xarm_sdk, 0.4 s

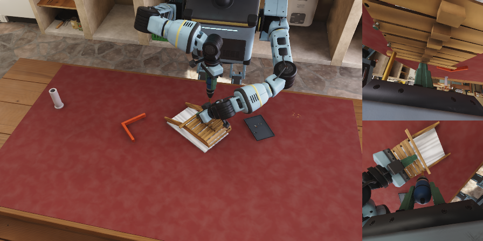R 445 7 253, 1 0 -100, -77 -64 -1, 36. L 507 -34 110, -41 -60 -69, 83 -56 0, 0. Base. Camera 1561 153 1241, -65 -17 -74, -22 97 -3
right.set_servo_cartesian([445.0, 6.8, 253.1, -179.6, -0.3, -50.4])
right.set_gripper_position(281)
left.set_servo_cartesian([507.3, -33.6, 110.1, -179.9, 46.5, 55.9])
left.set_gripper_position(0)
base.move(0.0, 0.0, 0.0)

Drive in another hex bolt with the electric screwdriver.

right.set_servo_cartesian([445.7, 6.0, 247.1, -180.0, 0.0, -50.4])
right.set_gripper_position(204)
left.set_servo_cartesian([506.8, -33.1, 100.4, -179.2, 45.8, 56.4])
